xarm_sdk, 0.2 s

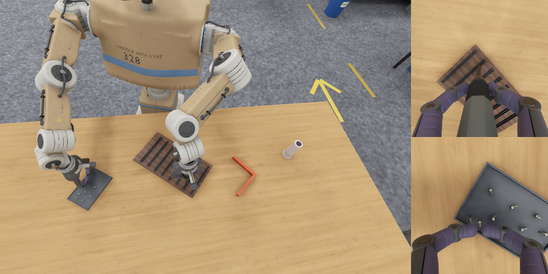R 514 -174 772, -8 11 -99, 98 17 -6, 5, tips 0 -11 130, 0 11 131. L 493 220 900, -3 1 -100, 43 -90 -3, 22, tips 0 18 145, 0 -21 145. Base. Camera 748 227 1637, -50 5 -86, -11 99 12
right.set_servo_cartesian([513.7, -174.1, 771.6, -176.6, -7.0, 99.3])
right.set_gripper_position(34)
right.move_thumb(0.0, -11.1, 129.7)
right.move_index(0.0, 10.6, 130.7)
left.set_servo_cartesian([493.4, 220.1, 899.9, -178.5, 1.5, 25.4])
left.set_gripper_position(151)
left.move_thumb(0.0, 18.5, 145.0)
left.move_index(0.0, -20.6, 145.3)
base.move(0.0, 0.0, 0.0)

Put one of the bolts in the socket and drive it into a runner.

right.set_servo_cartesian([514.2, -173.7, 771.8, -176.5, -6.9, 99.3])
right.set_gripper_position(36)
right.move_thumb(0.0, -11.2, 129.8)
right.move_index(0.0, 10.8, 130.8)
left.set_servo_cartesian([491.3, 220.9, 885.0, -178.2, 1.9, 25.2])
left.set_gripper_position(54)
left.move_thumb(0.0, -4.1, 135.3)
left.move_index(0.0, 13.5, 129.4)
base.move(0.0, -0.2, 0.0)
